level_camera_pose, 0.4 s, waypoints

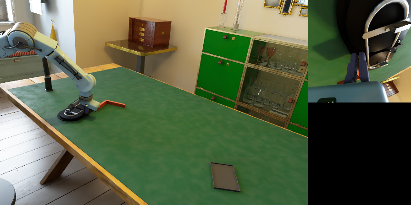R -323 616 1173, -13 95 29, -92 -23 33, 6. Base. Camera 640, 3 42 91, 100 -8 0
R419654543487595529408477533006 B500500500

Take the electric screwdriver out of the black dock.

R419654543487595530408477533021 B500501500
